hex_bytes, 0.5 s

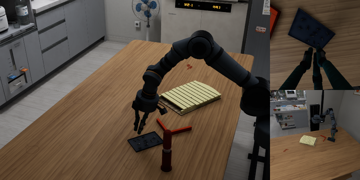R 1 879 1188, -22 97 7, 19 12 -98, 14. Base. Camera 945, -1 49 87, 100 2 0

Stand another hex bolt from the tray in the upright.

6FF9269148067C0770E4C800800800
